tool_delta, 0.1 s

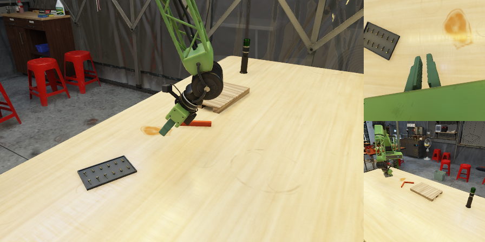R -62 442 778, -56 81 18, 31 0 95, 12. Base. Camera 506, 0 45 89, 100 0 0

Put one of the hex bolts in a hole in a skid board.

R500500500500500500500 B456467492
